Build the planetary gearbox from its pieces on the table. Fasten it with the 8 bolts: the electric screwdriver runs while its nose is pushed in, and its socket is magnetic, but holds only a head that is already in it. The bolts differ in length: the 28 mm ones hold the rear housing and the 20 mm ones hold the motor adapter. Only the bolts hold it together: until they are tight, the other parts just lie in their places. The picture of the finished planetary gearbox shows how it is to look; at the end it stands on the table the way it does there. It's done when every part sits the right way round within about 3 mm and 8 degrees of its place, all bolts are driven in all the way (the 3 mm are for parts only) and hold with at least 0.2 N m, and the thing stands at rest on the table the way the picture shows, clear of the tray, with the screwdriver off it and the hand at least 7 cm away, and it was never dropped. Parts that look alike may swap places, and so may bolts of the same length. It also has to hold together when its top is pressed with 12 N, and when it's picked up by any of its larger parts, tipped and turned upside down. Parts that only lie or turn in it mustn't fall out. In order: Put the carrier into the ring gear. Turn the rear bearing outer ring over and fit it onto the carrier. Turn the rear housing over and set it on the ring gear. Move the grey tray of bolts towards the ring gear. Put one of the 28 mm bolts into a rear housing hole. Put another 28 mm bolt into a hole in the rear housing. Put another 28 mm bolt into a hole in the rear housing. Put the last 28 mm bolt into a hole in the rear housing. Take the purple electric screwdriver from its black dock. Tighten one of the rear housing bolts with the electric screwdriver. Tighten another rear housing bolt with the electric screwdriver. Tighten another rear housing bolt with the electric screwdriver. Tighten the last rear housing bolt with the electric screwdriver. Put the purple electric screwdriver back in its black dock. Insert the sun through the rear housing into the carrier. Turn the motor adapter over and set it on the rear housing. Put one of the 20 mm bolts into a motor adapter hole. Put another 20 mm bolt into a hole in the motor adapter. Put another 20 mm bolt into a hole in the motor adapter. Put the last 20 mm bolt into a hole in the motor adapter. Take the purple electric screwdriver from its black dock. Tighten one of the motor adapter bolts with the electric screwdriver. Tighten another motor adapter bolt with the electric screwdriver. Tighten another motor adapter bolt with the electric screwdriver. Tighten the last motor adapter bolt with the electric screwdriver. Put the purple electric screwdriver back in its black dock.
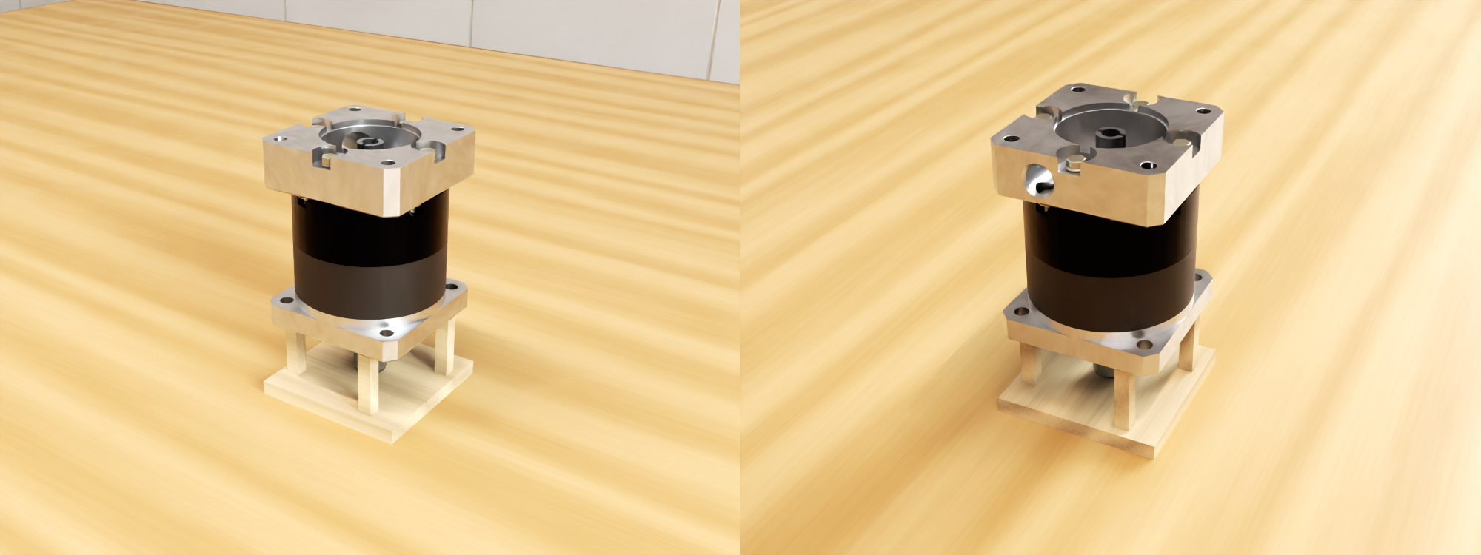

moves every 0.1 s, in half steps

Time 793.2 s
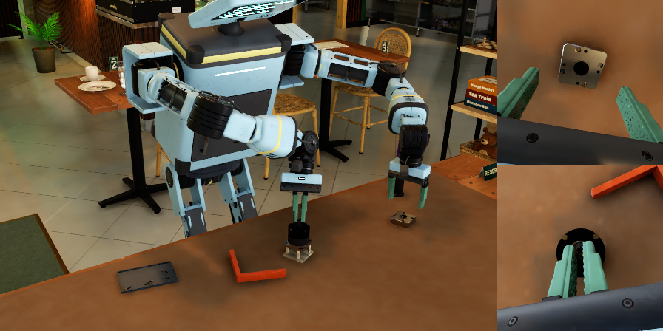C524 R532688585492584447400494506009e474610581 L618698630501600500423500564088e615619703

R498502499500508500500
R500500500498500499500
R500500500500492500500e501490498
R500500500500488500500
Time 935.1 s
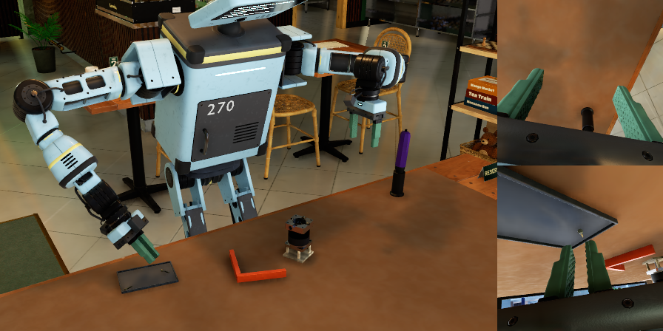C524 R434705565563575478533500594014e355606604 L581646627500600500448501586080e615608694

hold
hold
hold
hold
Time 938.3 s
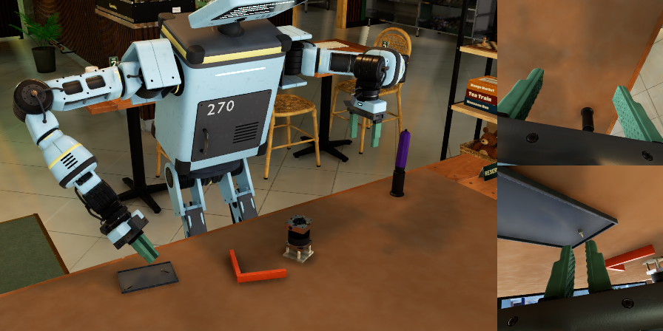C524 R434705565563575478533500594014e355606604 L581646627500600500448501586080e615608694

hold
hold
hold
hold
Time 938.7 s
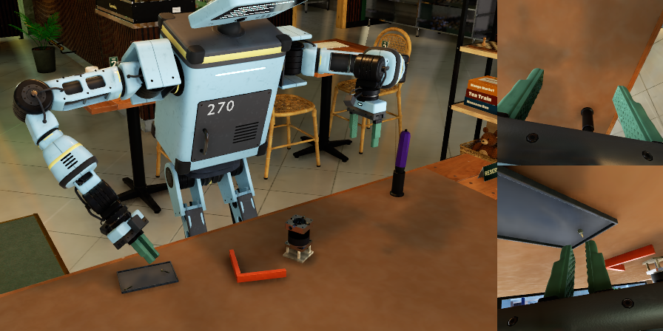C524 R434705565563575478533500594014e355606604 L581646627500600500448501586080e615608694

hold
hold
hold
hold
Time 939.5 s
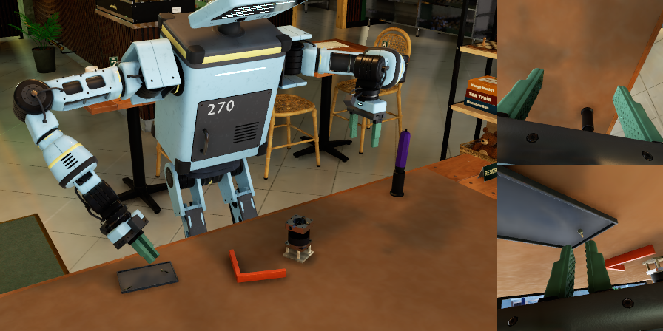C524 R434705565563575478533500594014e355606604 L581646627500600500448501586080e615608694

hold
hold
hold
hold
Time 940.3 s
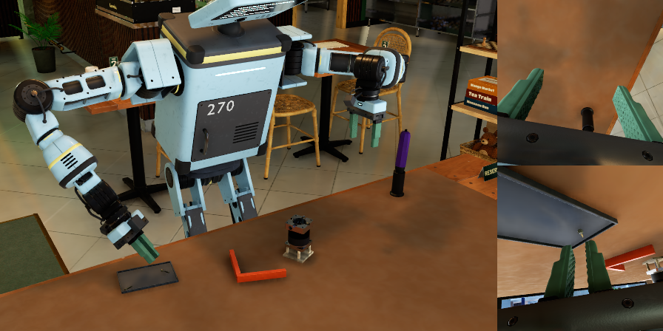C524 R434705565563575478533500594014e355606604 L581646627500600500448501586080e615608694

hold
hold
hold
hold
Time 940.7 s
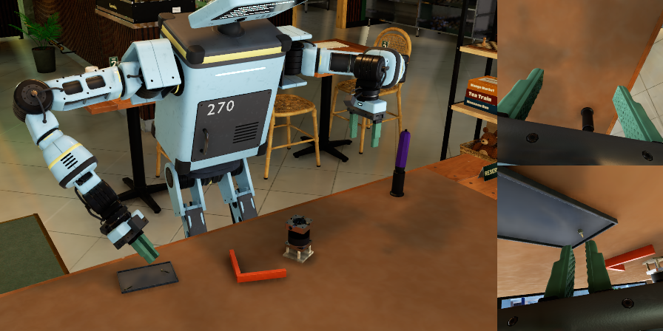C524 R434705565563575478533500594014e355606604 L581646627500600500448501586080e615608694

hold
hold
hold
hold
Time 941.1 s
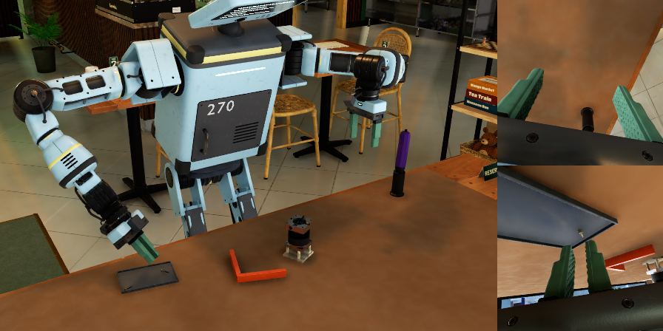C524 R434705565563575478533500594014e355606604 L581646627500600500448501586080e615608694

hold
hold
hold
hold
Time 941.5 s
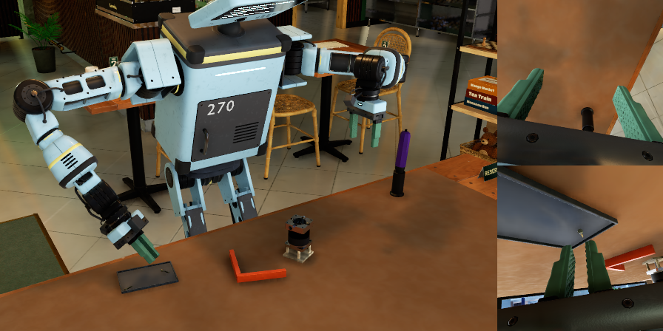C524 R434705565563575478533500594014e355606604 L581646627500600500448501586080e615608694

hold
hold
hold
hold
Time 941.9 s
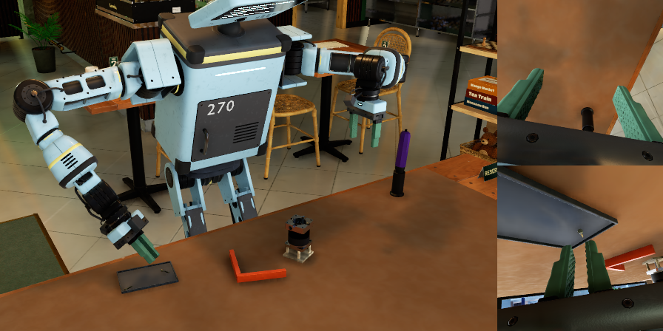C524 R434705565563575478533500594014e355606604 L581646627500600500448501586080e615608694

hold
hold
hold
hold
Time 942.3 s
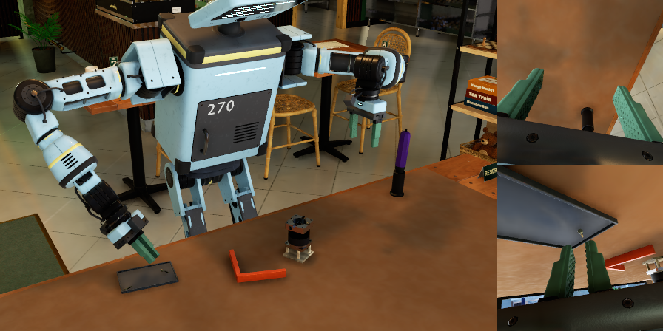C524 R434705565563575478533500594014e355606604 L581646627500600500448501586080e615608694

hold
hold
hold
hold
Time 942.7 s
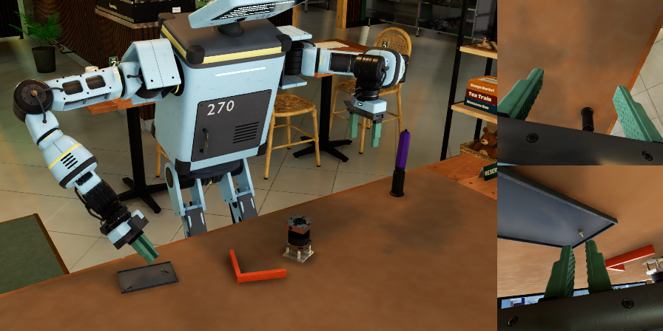C524 R434705565563575478533500594014e355606604 L581646627500600500448501586080e615608694

hold
hold
hold
hold
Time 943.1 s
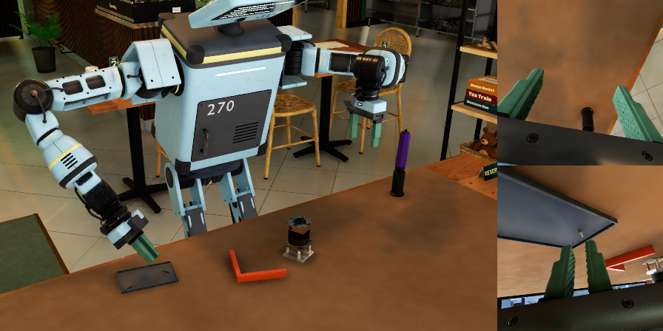C524 R434705565563575478533500594014e355606604 L581646627500600500448501586080e615608694

hold
hold
hold
hold
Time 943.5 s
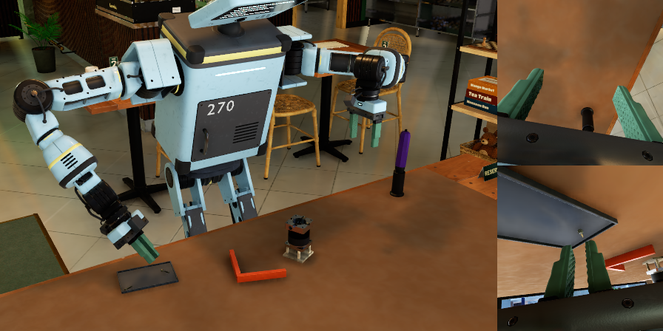C524 R434705565563575478533500594014e355606604 L581646627500600500448501586080e615608694

hold
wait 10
R501502498
R504506498
R507510497
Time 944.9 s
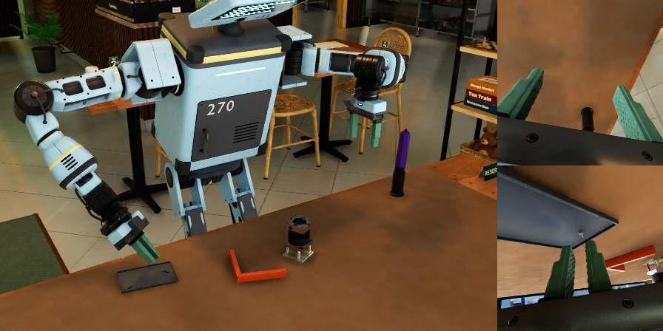C524 R435705565563574478533500594014e356607603 L581646627500600500448501586080e615608694

R510514499
R513518498500498500500
R514520497
R516520496
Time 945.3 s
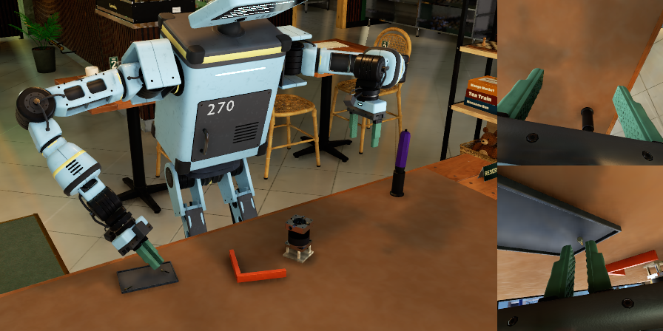C524 R438710564564574479532499595014e357611602 L581646627500600500448501586080e615608694

R514516497
R511512497
R508510498499500502500
hold
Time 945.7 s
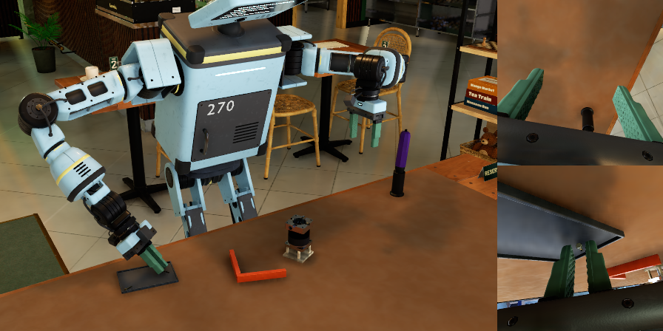C524 R440712564564574479532500595014e359615600 L581646627500600500448501586080e615608694

R503504499
hold
R500502500500500500500
R500502500500500500495
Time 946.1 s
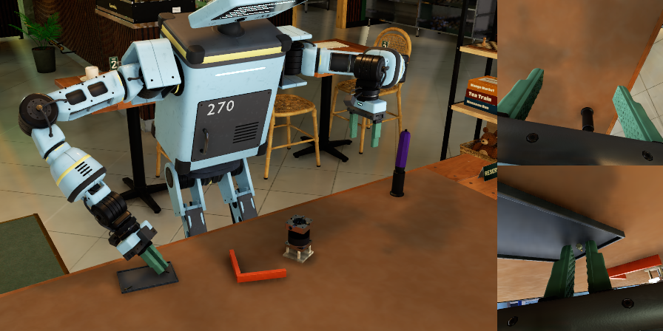C524 R440712564564574479532500595014e359615600 L581646627500600500448501586080e615608694

hold
R500502500500500500497
R502502501500500500497
hold
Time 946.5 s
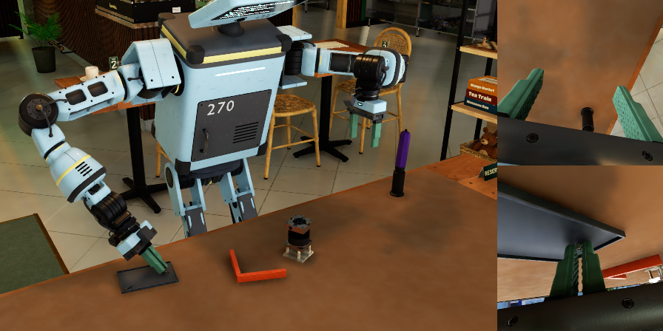C524 R440712564564574479532500595006e359615600 L581646627500600500448501586080e615608694

hold
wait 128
R499500502
R500494500
R501486498500498500500
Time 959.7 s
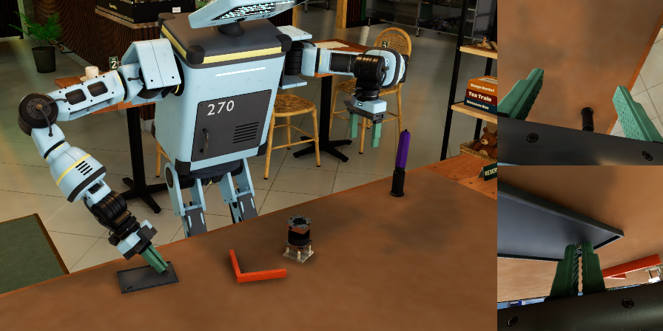C524 R440711564564574479532500595006e359615600 L581646627500600500448500586080e615608694

R505476499495492501500
R512470500492486502500
R521470504485478505500
R532472505480468506500
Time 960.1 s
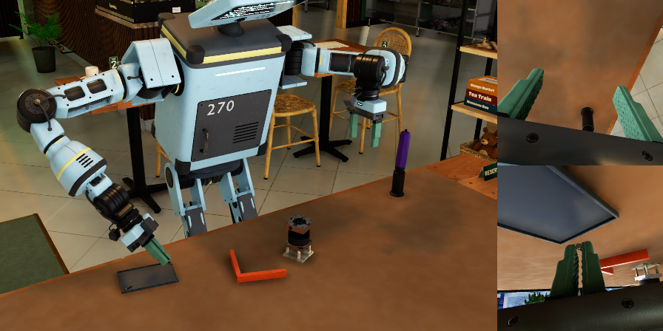C524 R443705564564574481519509598006e358612601 L581646627500600500448501586080e615608694

R540478508476460509500
R544482508473454509500
R546484509470452510500
R547484508470452507500
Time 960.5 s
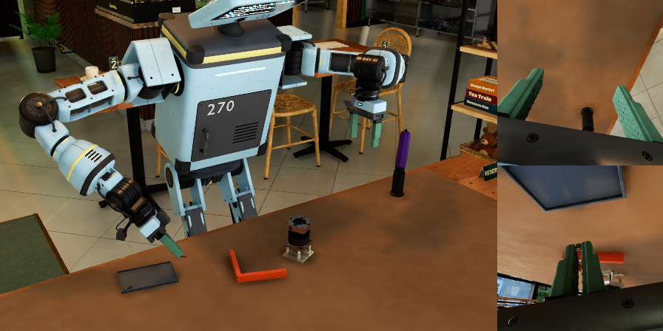C524 R453701566564575487484529594006e360614598 L581646627500600500448501586080e615608694

R545488507470452507500
R544488508471452506500e520514479
R546486509471450506500
R546486509471450506500
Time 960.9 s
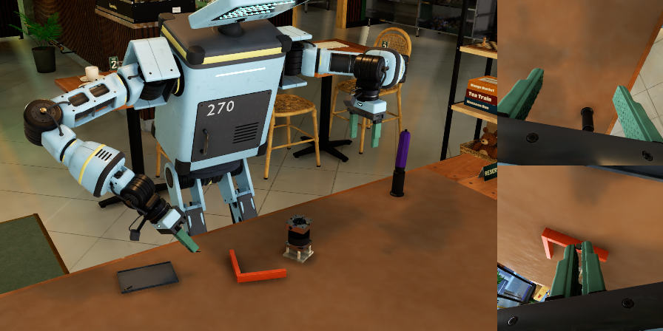C524 R461699567564576493455545577006e364618594 L581646627500600500448500586080e615608694

R547486512472452504500
R546484509470452503500
R544484508471452501500
R545486507471450501500
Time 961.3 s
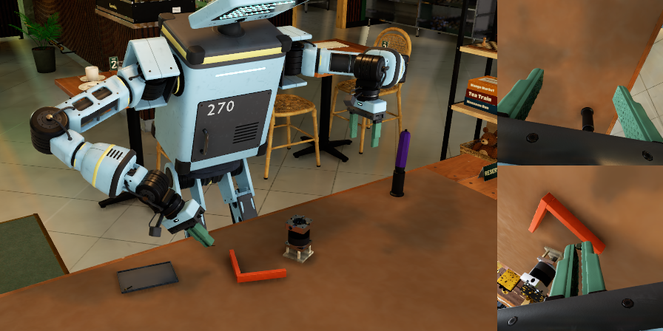C524 R473695569564577501429558539006e369622590 L581646627501600500448501586080e615608694

R545486507472450499500
R545486507471452498500
R544486505471452498500
R542486507471450498500
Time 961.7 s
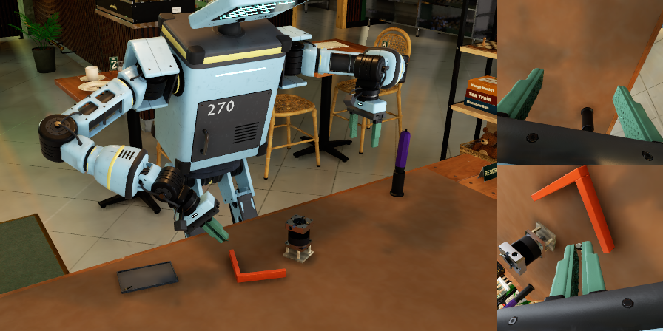C524 R482692571563577507422563497006e376625585 L581646627501600500448501586080e615608694

R544486508472450497500e535506477
R544486508473452495500
R544486508471452494500
R546486509472450492500
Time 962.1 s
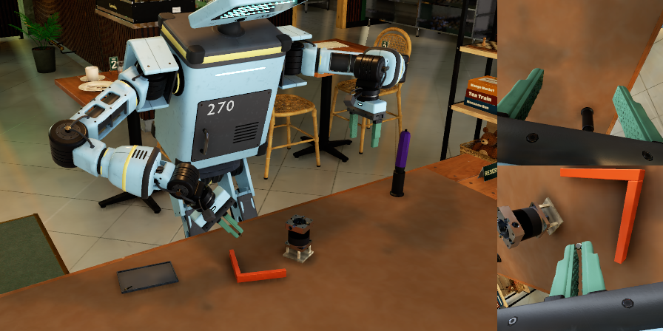C524 R492689573562577514433561457006e384627581 L581646627500600500448500586080e615608694

R547484508472450492500
R546484509472452492500
R543486510473452491500
R543484510471450489500
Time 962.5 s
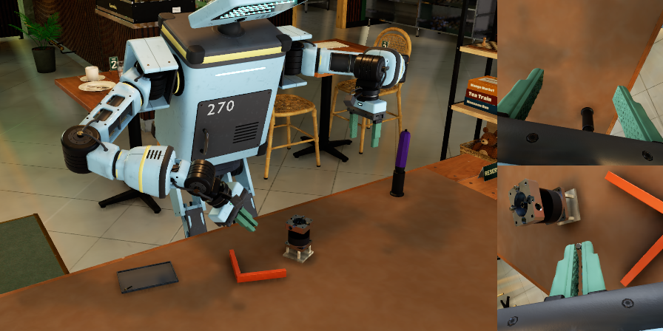C524 R502686575561577521460552425006e393630577 L581646627500600500448500586080e615608694

R545486507472450488500e546502482
R548486506472452488500
R548488506472452488500
R545488507473452486500
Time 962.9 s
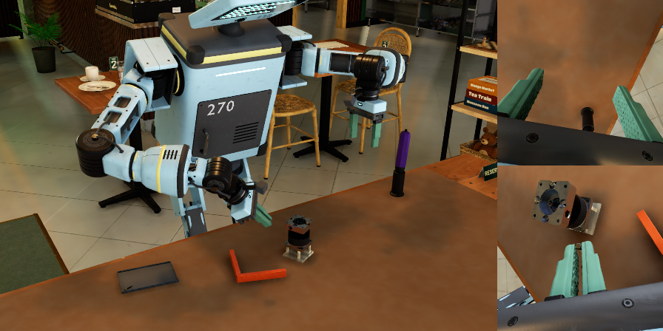C524 R512683576559576527496536407006e403630573 L581646627501600500448501586080e615608694

R544484505474452484500
R542482507474452484500
R544482508473452483500
R543486510473454483500
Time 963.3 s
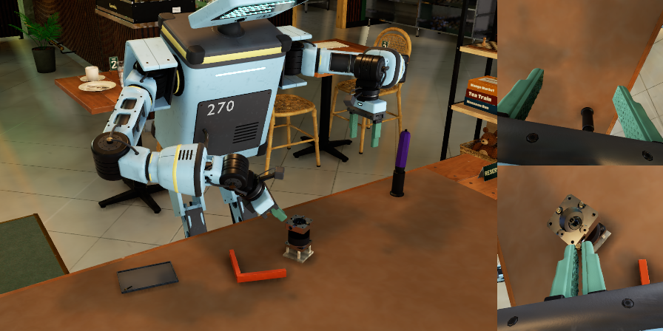C524 R521679578557575533533516407006e413632572 L581646627501600500448501586080e615608694

R537494509477460484500e541500495
R529502506482466487500
R520512505486476492500
R513518506491486495500
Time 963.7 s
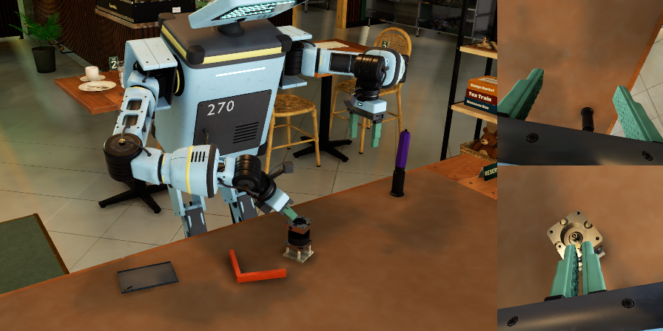C524 R527680579555575536554501416006e420633571 L581646627500600500448500586080e615608694

R507520504497494498500
R502516501
R501508498500500500500
hold
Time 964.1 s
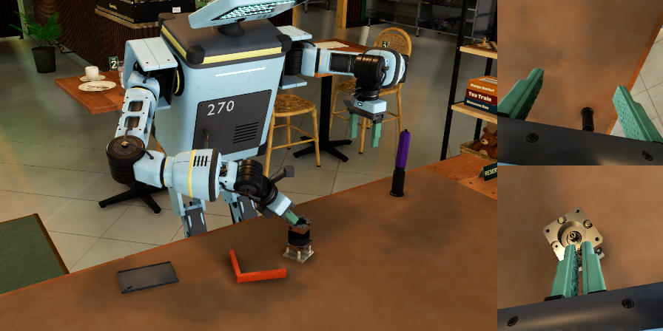C524 R528683579555575537555500417006e422635572 L581646627500600500448501586080e615608694

hold
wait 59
R500502500
R500504500502498501500
R502506501
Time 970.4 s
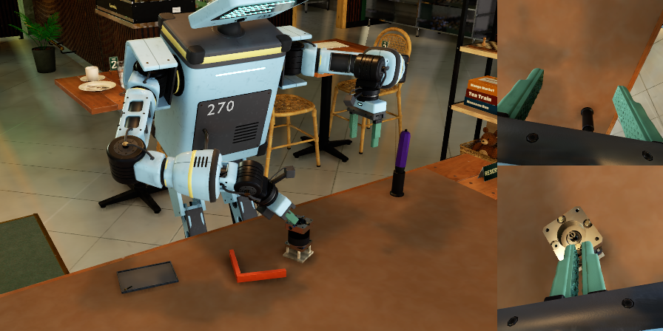C524 R528683579555575537556501417006e422635572 L581646627500600500448501586080e615608694

R502506501502500501500
R500508500
R500506500503500499500
R500504500
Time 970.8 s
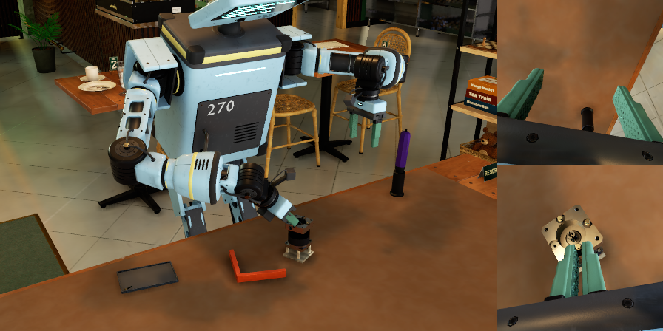C524 R528685579555574539556502417006e423636572 L581646627500600500448501586080e615608694

hold
R499502502
hold
R500502500
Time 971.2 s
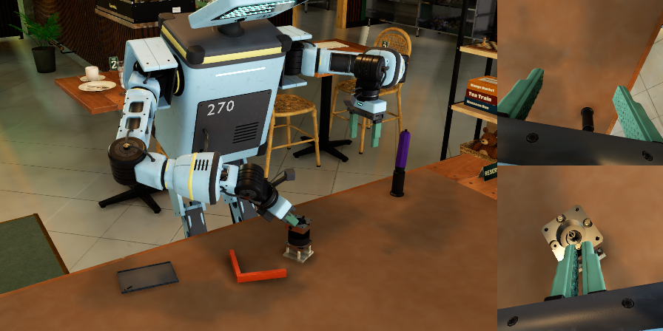C524 R528685580555574539556502417006e422636572 L581646627500600500448501586080e615608694

hold
R499504497
hold
hold
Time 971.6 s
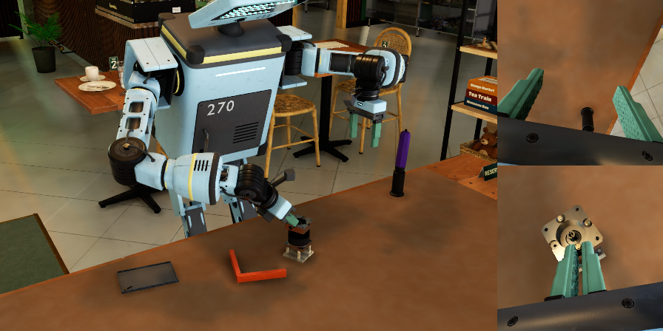C524 R528685579555574539556502417006e422636572 L581646627500600500448501586080e615608694

R500506500
hold
hold
R501502498
hold
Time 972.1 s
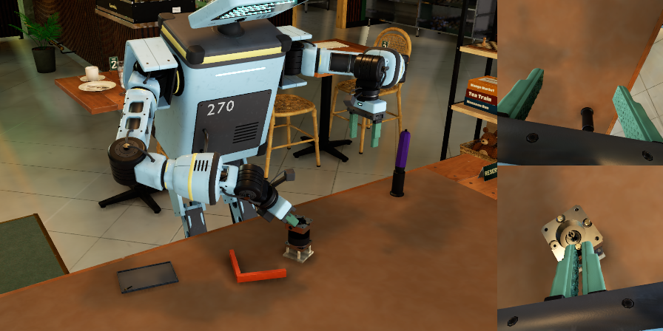C524 R528685579555574539556502417006e422636572 L581646627500600500448500586080e615608694

hold
hold
hold
hold
hold
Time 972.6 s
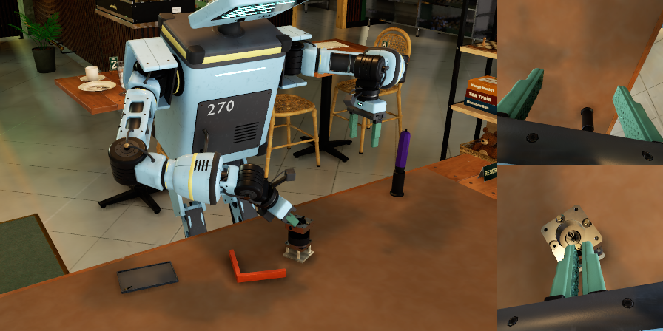C524 R528685579555574539556502417006e423636572 L581646627500600500448501586080e615608694

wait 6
R498502499
R497502501
hold
hold
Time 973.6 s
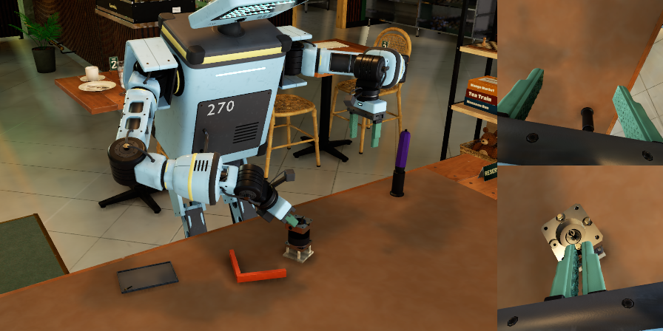C524 R528685579555574539556502417006e422636572 L581646627500600500448500586080e615608694

hold
hold
R503500499
hold
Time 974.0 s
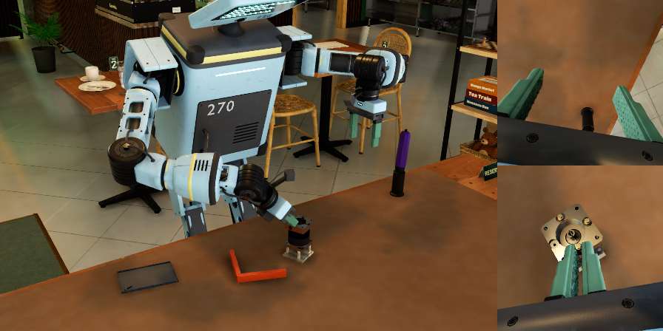C524 R528685579555574539556502417006e422636572 L581646627500600500448501586080e615608694

hold
hold
R502502501
hold
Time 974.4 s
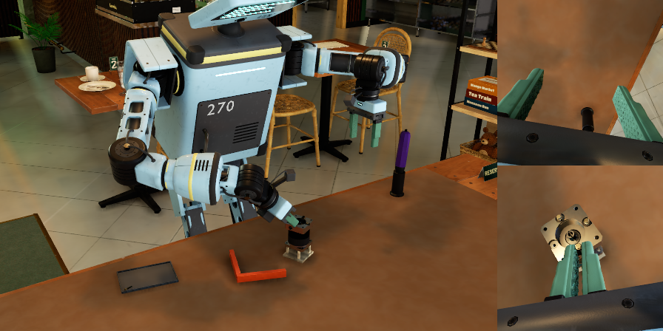C524 R528685579555574539556502417006e423636572 L581646627500600500448501586080e615608694

R501502503
hold
R499500502
R499502502
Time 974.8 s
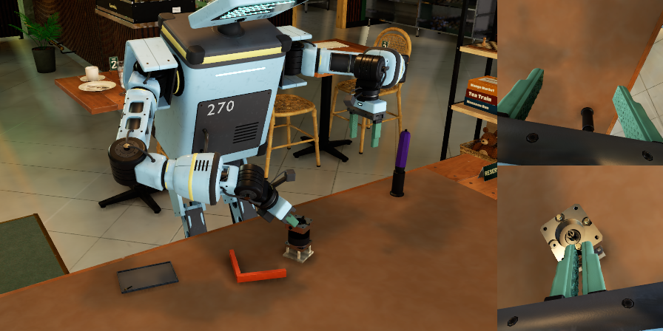C524 R528685579555574539556502417006e422636572 L581646627500600500448501586080e615608694

hold
R500502500
R500502500
hold
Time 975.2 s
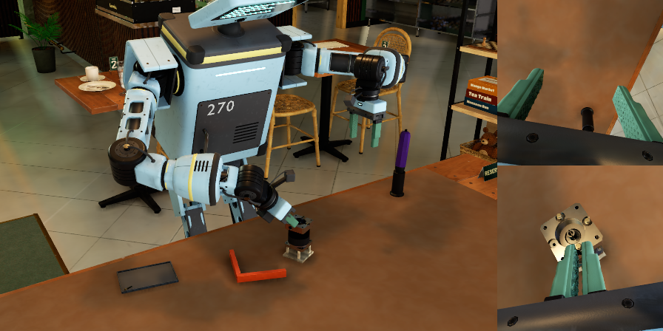C524 R528686579555574539556502417006e422636572 L581646627500600500448501586080e615608694

R500502500
hold
hold
hold
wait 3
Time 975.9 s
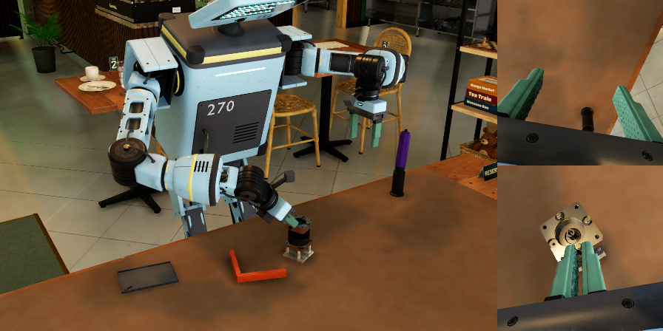C524 R528686579555574539556502417006e422637572 L581646627500600500448501586080e615608694

R500500500500500500506
hold
hold
hold
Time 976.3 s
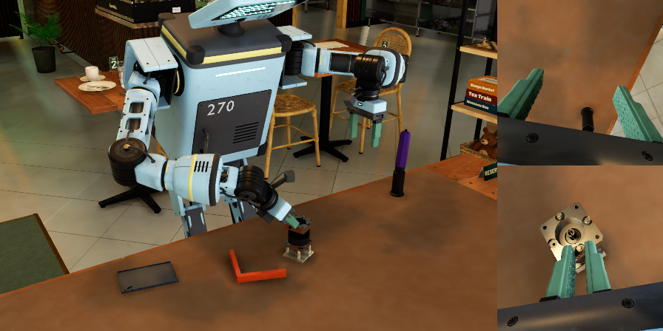C524 R528686580555574539556502417012e422637572 L581646627500600500448501586080e615608694

hold
hold
hold
hold
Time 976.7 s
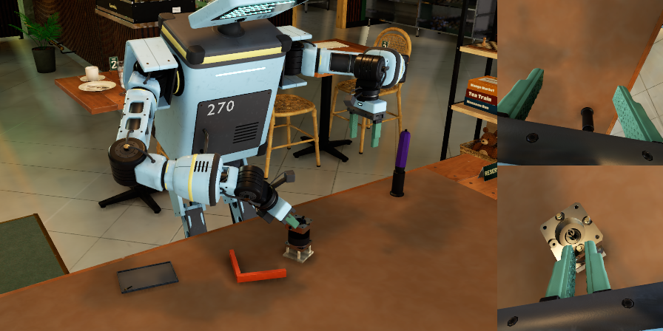C524 R528686580555574539556502417012e422637572 L581646627500600500448501586080e615608694

hold
hold
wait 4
R500496500
R500490500
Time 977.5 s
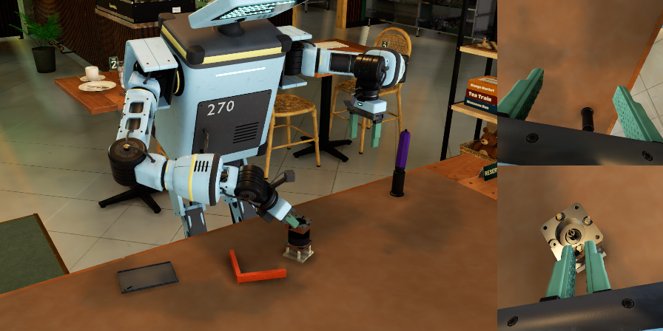C524 R528686580555574539556502417012e422637572 L581646627500600500448501586080e615608694

R497484498501502503510
R489478495503508507500
R477478491506514509500
R464484485512520515500
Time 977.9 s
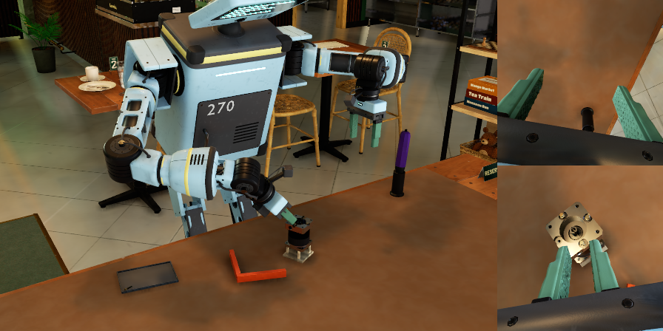C524 R524681578554576537549508413022e420634571 L581646627500600500448501586080e615608694

R450494481515528521500
R440504480518536525500
R431512479520540529500
R426514478520542529500e450478502
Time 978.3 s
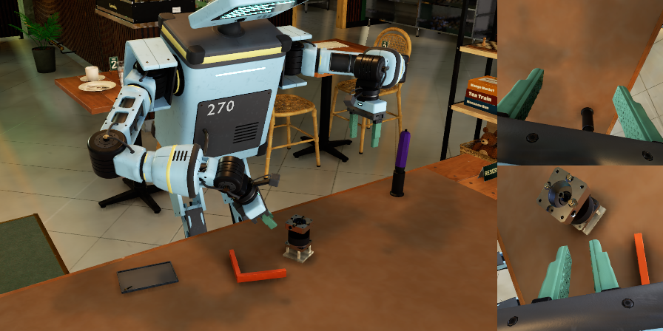C524 R511682574548581534521527406022e411631571 L581646627500600500448500586080e615608694

R427514477518542528500
R430514476517544527500
R431514479516544528500
R428514480516544528500
